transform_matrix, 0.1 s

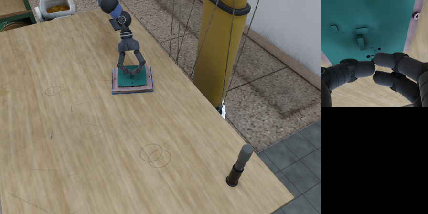R 540 149 839, 9 48 -87, -85 49 18, 0, tips 0 -11 159, 15 8 160, -15 9 160. Base. Camera 895 1080 1696, -32 -58 -75, -88 48 1
matrix: -0.517 -0.851 0.092 0.540 -0.723 0.492 0.484 0.149 -0.458 0.183 -0.870 0.839; gripper: 0.000; thumb: 0.000 -0.011 0.159; index: 0.015 0.008 0.160; middle: -0.015 0.009 0.160
base: 0.000 0.000 0.000

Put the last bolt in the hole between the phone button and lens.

matrix: -0.478 -0.877 0.051 0.540 -0.787 0.453 0.418 0.154 -0.389 0.159 -0.907 0.837; thumb: 0.000 -0.010 0.158; index: 0.015 0.007 0.159
